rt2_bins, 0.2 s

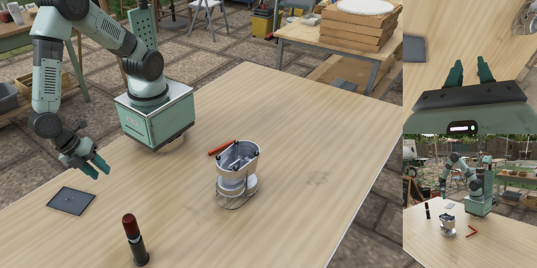R 159 -380 192, 27 32 -91, 67 62 42, 36. Camera 862 -647 848, -54 57 -62, 75 66 -5

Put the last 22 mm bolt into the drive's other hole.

0 102 112 118 154 139 98 157
